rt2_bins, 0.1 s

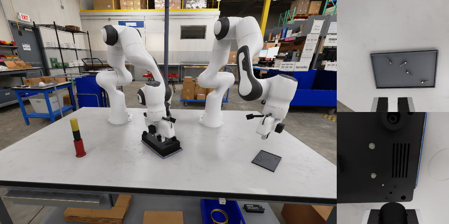R 469 11 93, 0 10 -99, 72 69 7, 26. L 488 517 130, -1 -11 -99, -68 73 -8, 10. Camera 1169 94 487, -94 -6 -34, -6 100 1

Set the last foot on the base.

0 128 128 125 123 128 137 251 128 133 124 133 129 125 223
